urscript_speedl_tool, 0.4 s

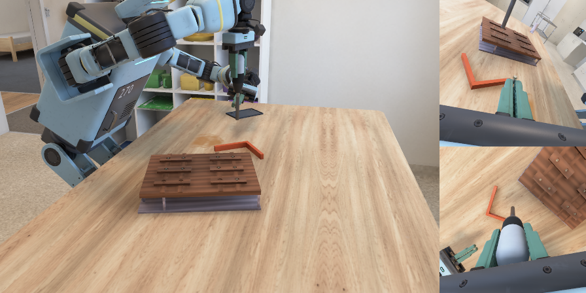R 55 229 1167, -1 100 -1, -57 -1 -82, 36. L 57 391 1378, -33 29 -90, -93 -25 26, 2. Base. Camera 1286, 0 38 93, 100 1 0

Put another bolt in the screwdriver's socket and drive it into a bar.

speedl(in_tool([-0.116, -0.184, -0.053, 0.00, 0.00, 0.00]), a=5) # right
rq_move(254) # right
speedl(in_tool([0.068, -0.018, 0.106, -0.05, 0.48, 0.58]), a=5) # left
rq_move(243) # left
set_base([0.000, 0.000, 0.000])
